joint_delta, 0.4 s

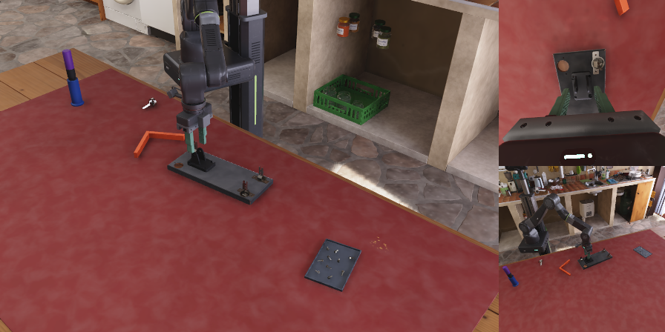R joints -70 58 59 0 62 -46, 340 576 88, 0 0 -100, -90 -44 0, 46. Torso joints 438. Base. Camera 864 1816 971, -40 -70 -59, -87 50 0

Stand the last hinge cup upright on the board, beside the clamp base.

R500495497500509500500 B500500500
